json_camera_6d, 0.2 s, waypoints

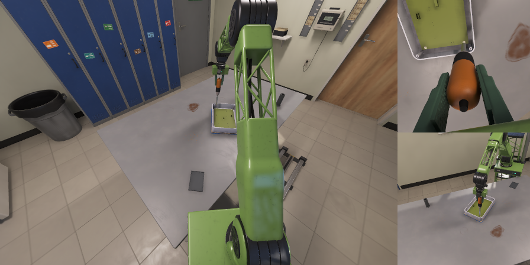R 152 -365 1043, 0 69 72, -100 3 -3, 36. Base. Head -4 46. Camera 745, 0 -69 -72
{"arm": {"position": [0.152, -0.365, 1.043], "rotation": [0.037, 0.719, -0.694, -0.999, 0.027, -0.026], "gripper": 0.036}, "base": [0.000, 0.000, 0.000], "head": [-0.069, 0.803]}

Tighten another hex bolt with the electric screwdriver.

{"arm": {"position": [0.152, -0.345, 1.063], "rotation": [0.038, 0.715, -0.698, -0.999, 0.027, -0.026], "gripper": 0.000}, "base": [0.000, 0.000, -0.001], "head": [-0.070, 0.802]}
